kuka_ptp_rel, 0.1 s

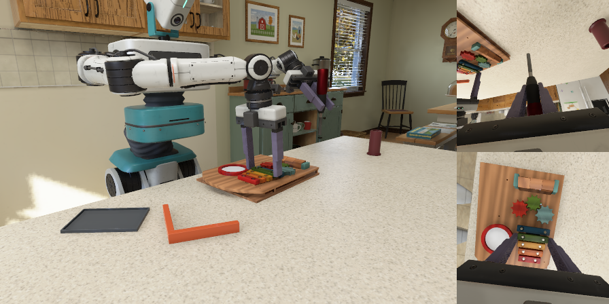R joints 85 8 -84 68 -93 87 -33, 528 11 51, -1 11 -99, 100 4 0, 82. L joints 86 88 -81 129 -115 46 -144, 521 309 192, 78 -23 -59, 28 96 0, 29. Torso joints 257. Base. Camera 1026 -543 283, -73 63 -25, 66 75 -2

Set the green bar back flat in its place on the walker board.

R: PTP_REL {A1 -0.09, A2 0.01, A3 -0.04, A4 -0.02, A5 -0.06, A6 -0.09, A7 -0.04}
R: GRIP(77.4)
L: GRIP(0.0)
